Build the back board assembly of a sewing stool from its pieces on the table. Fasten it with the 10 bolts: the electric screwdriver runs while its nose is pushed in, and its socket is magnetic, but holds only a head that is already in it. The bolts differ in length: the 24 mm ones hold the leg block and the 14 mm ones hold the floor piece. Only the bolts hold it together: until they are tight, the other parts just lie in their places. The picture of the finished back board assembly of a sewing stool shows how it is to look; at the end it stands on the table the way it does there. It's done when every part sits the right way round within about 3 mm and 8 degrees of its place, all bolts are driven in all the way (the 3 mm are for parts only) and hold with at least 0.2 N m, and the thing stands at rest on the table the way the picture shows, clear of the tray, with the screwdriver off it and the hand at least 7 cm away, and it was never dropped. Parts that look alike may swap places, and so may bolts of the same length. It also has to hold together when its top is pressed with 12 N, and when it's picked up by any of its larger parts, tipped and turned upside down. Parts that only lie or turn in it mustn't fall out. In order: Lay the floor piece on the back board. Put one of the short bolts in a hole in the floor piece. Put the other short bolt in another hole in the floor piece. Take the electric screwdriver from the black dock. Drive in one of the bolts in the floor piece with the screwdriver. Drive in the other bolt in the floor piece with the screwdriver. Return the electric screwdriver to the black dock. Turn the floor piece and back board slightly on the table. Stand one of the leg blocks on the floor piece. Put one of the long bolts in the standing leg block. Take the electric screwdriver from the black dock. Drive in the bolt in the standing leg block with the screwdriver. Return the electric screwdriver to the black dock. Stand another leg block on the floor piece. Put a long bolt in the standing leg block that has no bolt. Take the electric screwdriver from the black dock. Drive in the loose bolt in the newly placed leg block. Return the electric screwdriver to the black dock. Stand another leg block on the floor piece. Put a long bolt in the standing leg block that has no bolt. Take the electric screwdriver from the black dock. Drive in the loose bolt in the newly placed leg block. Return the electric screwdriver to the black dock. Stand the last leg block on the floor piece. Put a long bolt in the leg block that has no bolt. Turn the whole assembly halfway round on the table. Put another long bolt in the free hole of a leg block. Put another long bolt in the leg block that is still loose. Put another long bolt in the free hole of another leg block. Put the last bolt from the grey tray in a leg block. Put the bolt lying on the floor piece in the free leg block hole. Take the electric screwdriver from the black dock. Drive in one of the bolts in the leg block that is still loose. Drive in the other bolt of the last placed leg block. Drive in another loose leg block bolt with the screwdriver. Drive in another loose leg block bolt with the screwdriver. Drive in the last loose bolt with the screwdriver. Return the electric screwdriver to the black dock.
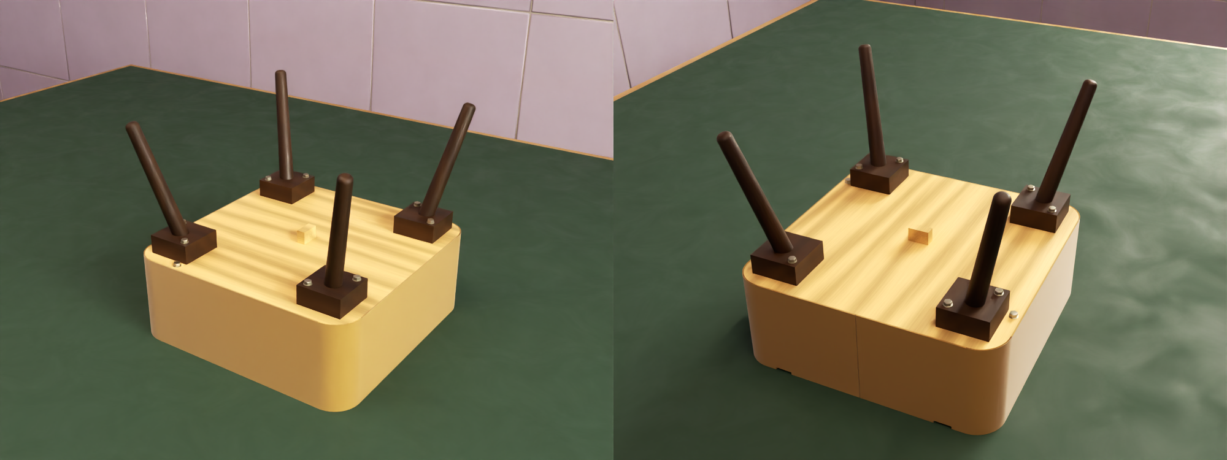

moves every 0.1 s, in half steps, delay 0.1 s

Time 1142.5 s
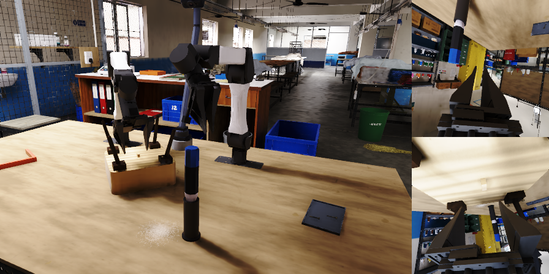C517 R444583481533577445587498549074 L505553430529558424593501537017

L590522443518476515500
L597522451516476516500
L601526456516476516500
L607528462515476518500
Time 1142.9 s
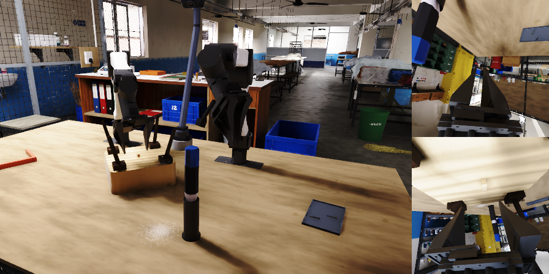C517 R444583481533577445587498549074 L522557419535569436586504551017

L610528470515476518500
L610526476513476519500
L605526480510478518500
L603526487509478518500
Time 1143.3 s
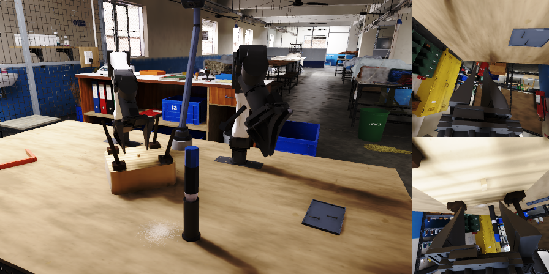C517 R444583481533577445587498549074 L542561413536577448576508564017

L604528495509478520500
L608530500509478520500
L612530505507478521500
L610528512505478521500
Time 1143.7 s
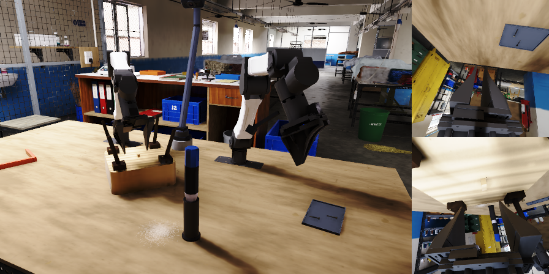C517 R444583481533577445587498549074 L562566411533584457565513575017

L607526520505478521500
L605526527503478520500
L604528531503478520500
L602534536504478522500
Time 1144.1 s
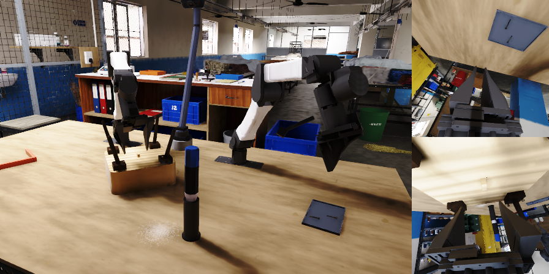C517 R444583481533577445587498549074 L584570415528589464549520585017

L595540534504478522500
L568554531508480523500
L540568524514484523500
L512586517521488522500
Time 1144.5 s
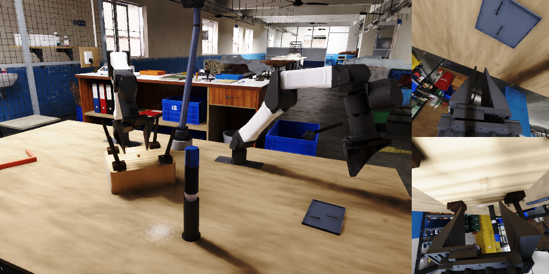C517 R444584481533577445587498549074 L598576420521593469535523591017

L486600509527492522500
L475608502528494520500
L478606493525494517500
L479594495522496514500
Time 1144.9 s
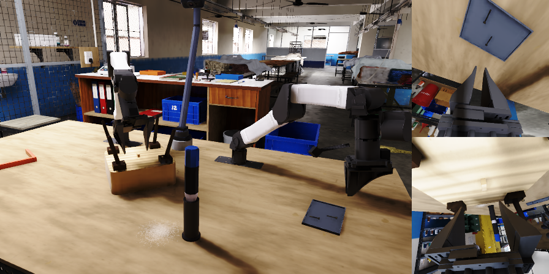C517 R444584481533577445587498549074 L598596422509599486527511596017

L480578505519496512500
L481548513516498509500
L485516512
L488502508505500502500
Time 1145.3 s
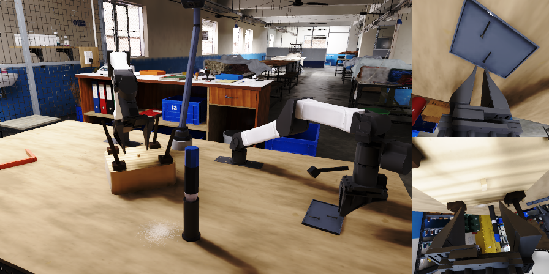C517 R444584481533577445587498549074 L596606423504600495525504597017

hold
L495504504
hold
hold
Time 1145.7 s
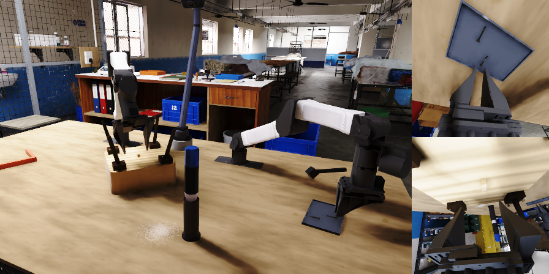C517 R444584481533577445587498549074 L595607424502600497525502597017

hold
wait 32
L499490496499498496496
L497492497
L494496496
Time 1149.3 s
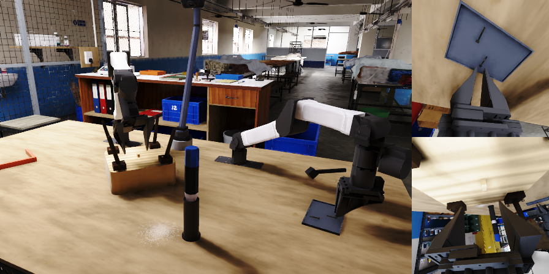C517 R444584481533577445587498549074 L594607424502600498525502597013

L492498496
L495496498499498496500
L500494500
L504492501497498497500
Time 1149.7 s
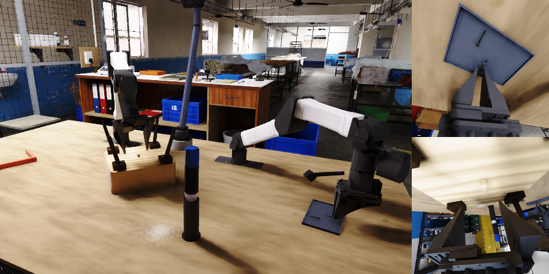C517 R444584481533577445587498549074 L593609424502600499524501597013

L507492502497498497500
L508490506
L508488506
L509486507
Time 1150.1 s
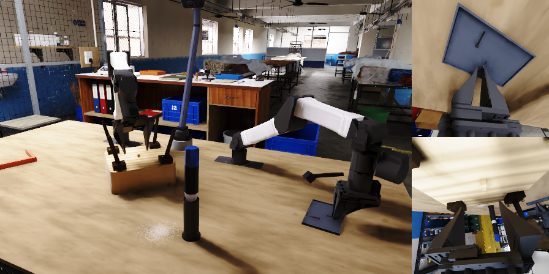C517 R444584481533577445587498549074 L594610425502600499523501597013

L509486507
L509486507
L509486507
L508488506
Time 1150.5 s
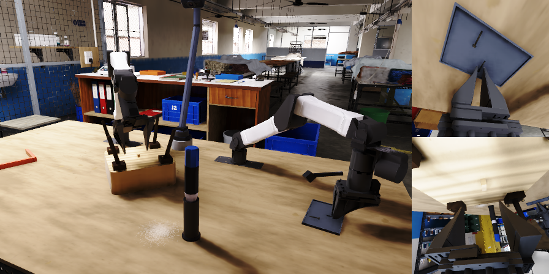C517 R444584481533577445587498549074 L594610426502600499523501597013

L506488506
L506488506
L507488508
L509488507
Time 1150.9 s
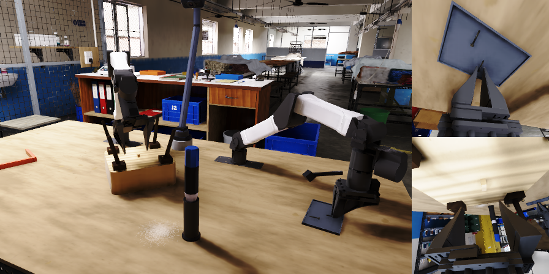C517 R444584481533577445587498549074 L594610427502600499523501597013

L508488506
L508490504
L501498502499500498500
L494512500502500499500
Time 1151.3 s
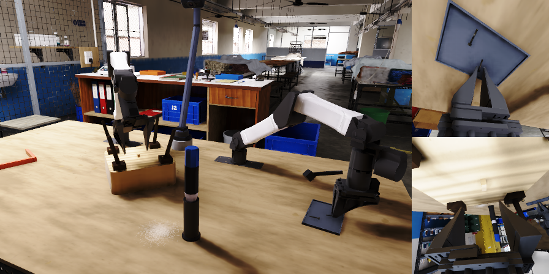C517 R444584481533577445587498549074 L595610428502600499523501597013

L493516498503500501500
L496520499
L496522501504500501500
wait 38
L496522499504500501487
hold
hold
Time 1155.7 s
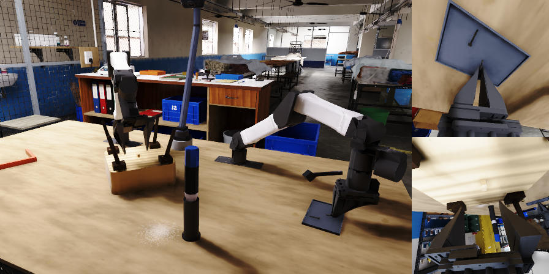C517 R444584481533577445587498549074 L594611427502600499523501597006

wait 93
R501502497 L494516502
R494492494503500501500 L494506502
R493470492 L492494501503502501500
R491442486502500499500 L489478498501502502500
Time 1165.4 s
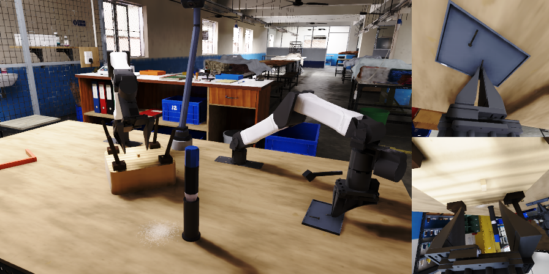C517 R443582481532578446587498549074 L594610428501600499523500597006

R489420487 L481456494496506501500
R484410491502502499500 L467428490490512501500
R482406502 L449410488482520502500
R480404516504502501500 L435398483473528503500
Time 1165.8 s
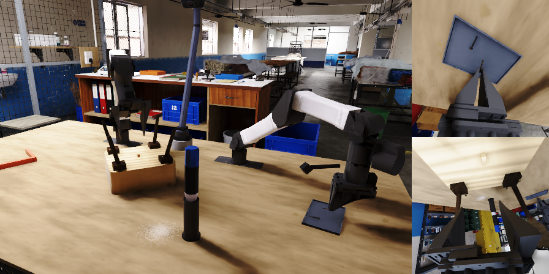C517 R440565479532577445588497548074 L588602427499600496529504596006

R486406533504502499500 L421400488470534504500
R501410551499504498500 L416408496470536504500
R515424567499506498500 L413418507472538506500
R523440583499508498500 L415428513474536505500
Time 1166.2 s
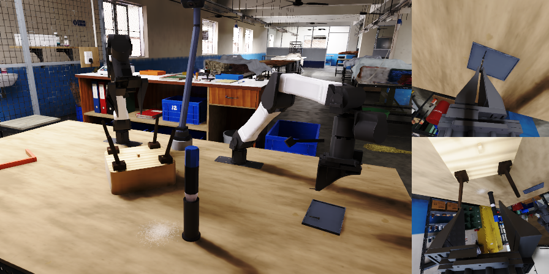C517 R440550487531578446589497545074 L574586425494598479548521585006

R529444594499510496500 L414436515476536504500
R527444601495512493500 L410440515474536505500
R521458601498514494500 L406444510473538503500
R518486593503514497500 L399450504473538503500
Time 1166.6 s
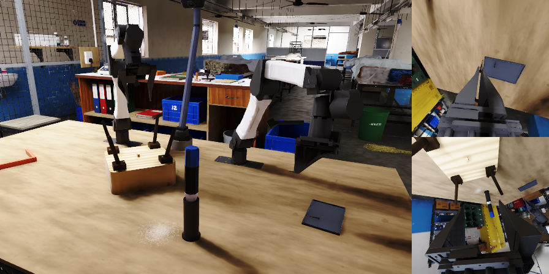C517 R445542501530577443591494541074 L560577428486594469562533571006

R520518582509512501500 L393456498472538504500
R527548571510510505500 L390462496472538504500
R528566567512510509500 L394468499473538503500
R523574564510510509500 L400470506476536504500
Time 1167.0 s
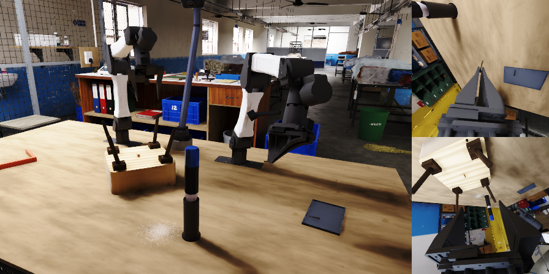C517 R450546516525580446594493534074 L541570427476588458576544548006

R516574562508508512500 L400472512474536505500
R509572562507508513500 L399470519474538505500
R507562555503506509500 L399470525472538506500
R503544539502506506500 L400470529473540507500
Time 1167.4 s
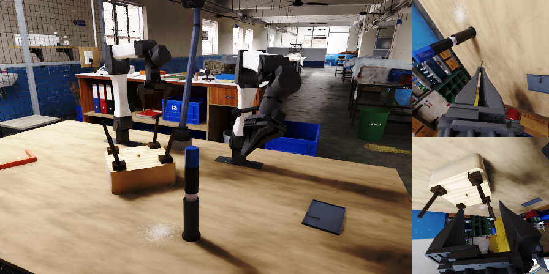C517 R454562529515586451596499528074 L521565429462579452583552520006

R500524523499504504500 L405474536475538507500
R500510511 L406474540475540507500
L410476545475538507500
L415476547475536509500
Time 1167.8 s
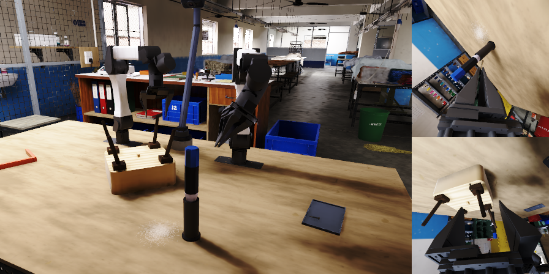C517 R454566532513586451596501527074 L506561435449571452583556495006

L419476552475536509500
L419476558476538511500
L419478565476540511500
L422482568476540511500
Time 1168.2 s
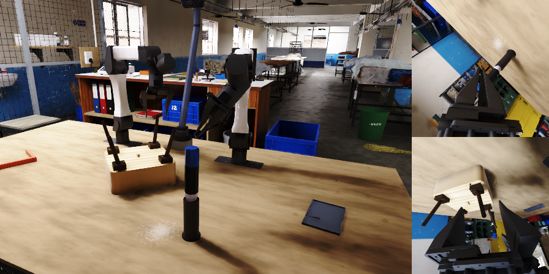C517 R454566532513587451596501527074 L489557445433560457574558466006

L429484570476538511500
L437484573476538511500
L444484575477536512500
L445484579477538512500
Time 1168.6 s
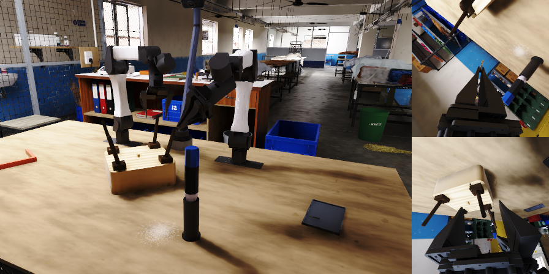C517 R454566532513587451596501527074 L478555456422551465561556445006

L446486583477538512500
L450488586477540512500
L455490588477540514500
L461490588477538514500
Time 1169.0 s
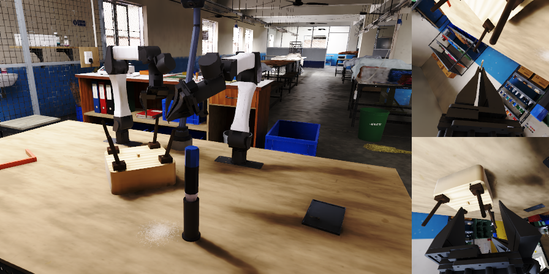C517 R454566532513587451596501527074 L469552471411540478542551425006

L466492589478538516500
L471492587480536516500
L476500581480536516500
L479510571480538516500
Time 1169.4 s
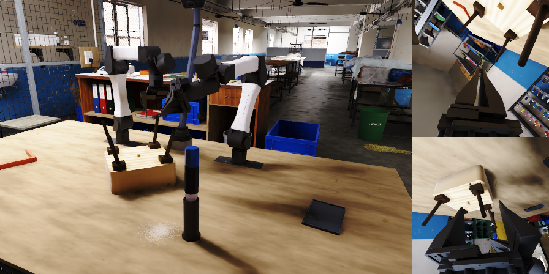C517 R454566532513587451596501527074 L463551486405530495519544412006

L477528561478538516500
L477546548480538516500
L481558543480538516500
L485562541478538516500
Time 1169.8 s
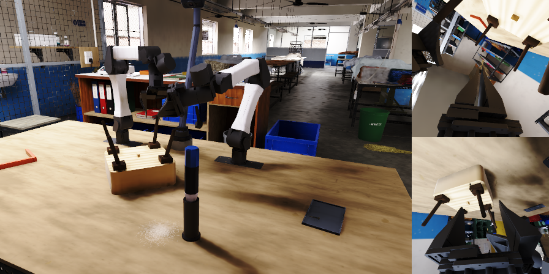C517 R454566532513587451596501527074 L458557497403520516491532406006

L491562546478536516500
L496562548481534517500
L501560551483534517500
L504558554481534517500
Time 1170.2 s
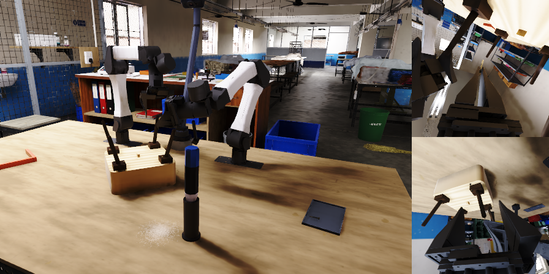C517 R454566532513587451596501527074 L457567504406513532471518406006

L506554553483532517500
L506550547486526514500
L502544535491518510500
L493536524
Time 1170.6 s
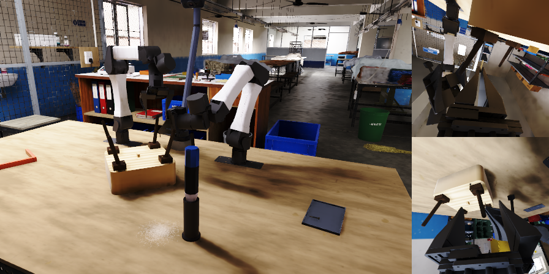C517 R454566532513587451596501527074 L457575512412509546454505411006

L488532515498504501500
L489526510
L491522510502500499500
L494518508
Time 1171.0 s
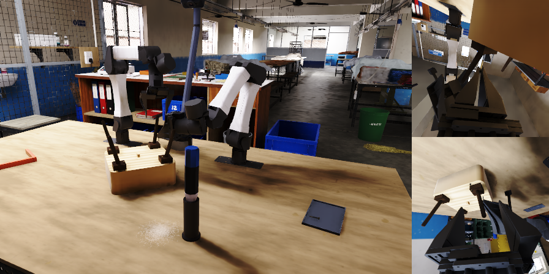C517 R454566532513587451596501527074 L455580514413508548452503412006

L498516507
hold
hold
hold
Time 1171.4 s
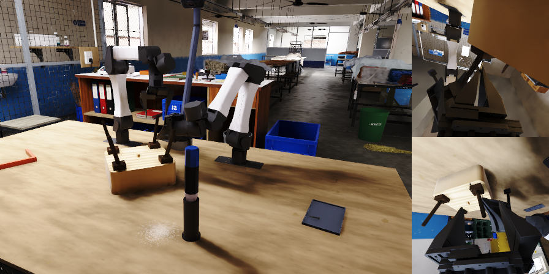C517 R454566532513587451596501527074 L455581515413507548452503412006

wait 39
L499502503499498498500
L498498501497498497500
L501498502494500496500
L501496502494500496500
L499502503
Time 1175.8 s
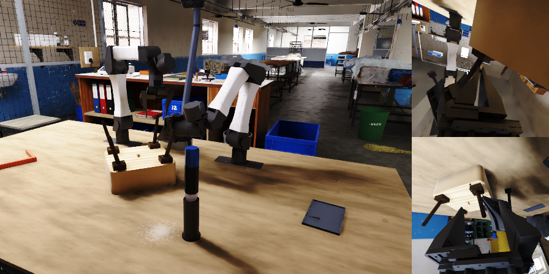C517 R454566532513587451596501527074 L455582515413510548452504412006

L499508503499500498500
L500512500
L502514499
L503516501
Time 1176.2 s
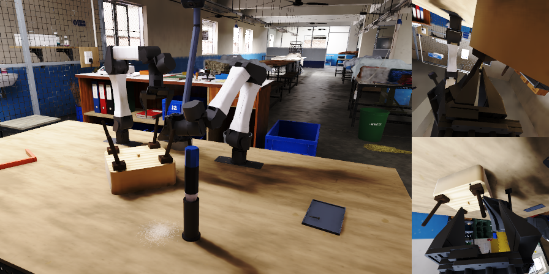C517 R454566532513587451596501527074 L455582515413511548452503412006

L503518503502500495500
hold
hold
hold
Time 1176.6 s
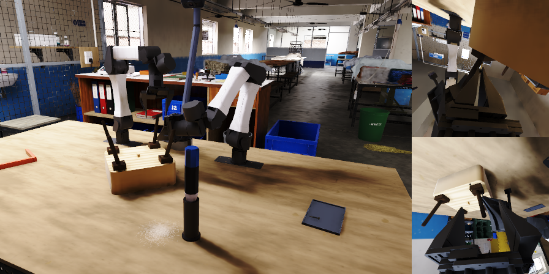C517 R454566532513587451596501527074 L455582515413511548452502412006

hold
hold
hold
hold
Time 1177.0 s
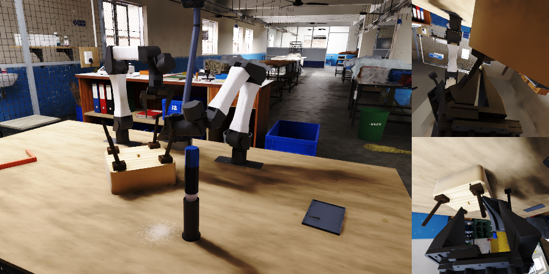C517 R454566532513587451596501527074 L455582515413511548452502412006

hold
hold
hold
hold
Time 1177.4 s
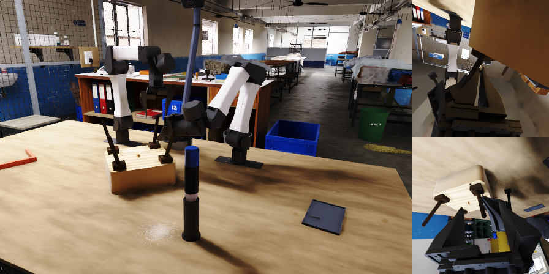C517 R454566532513587451596501527074 L455582515413511548452502412006

hold
hold
hold
hold
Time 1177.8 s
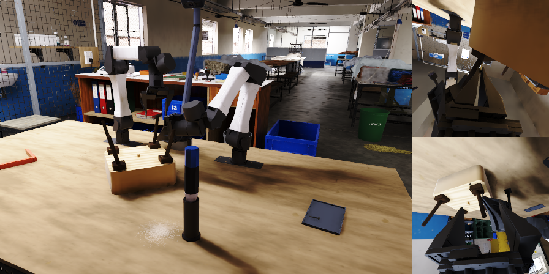C517 R454566532513587451596501527074 L455582515413511548452502412006

hold
hold
hold
hold
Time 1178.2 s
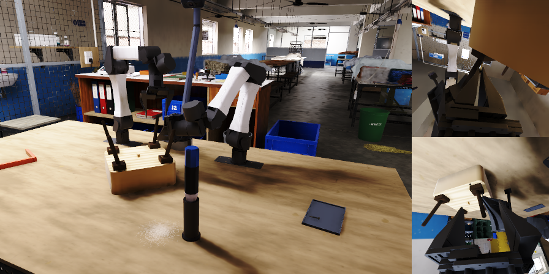C517 R454566532513587451596501527074 L455582515413511548452502412006

hold
hold
hold
hold
